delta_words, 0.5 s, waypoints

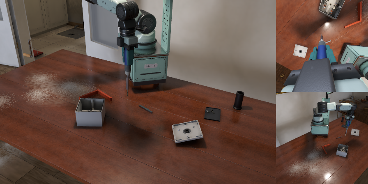R -42 502 1180, 0 100 0, -52 0 86, 29. Camera 820, 0 49 87, 100 -1 0

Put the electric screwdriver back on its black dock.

R right 190 up 5 away 38 ccw 20 tipright 1 close 29
